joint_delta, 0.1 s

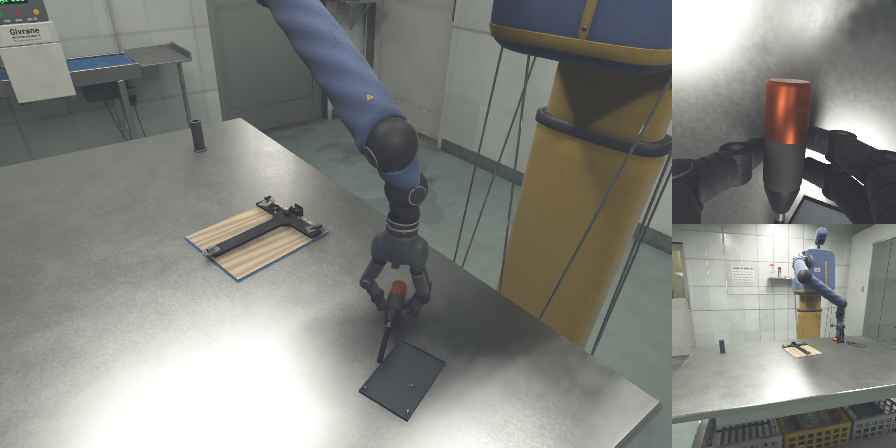R joints 72 16 -120 99 -55 -25 42, 573 26 31, 5 4 -100, -63 78 0, 27, tips 0 -25 176, 15 23 177, -15 24 177. Torso joints 947. Base. Camera 1064 524 669, -48 -69 -54, -82 57 0

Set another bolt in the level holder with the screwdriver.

R498499500498501498499485t500520493i500484494m500484494
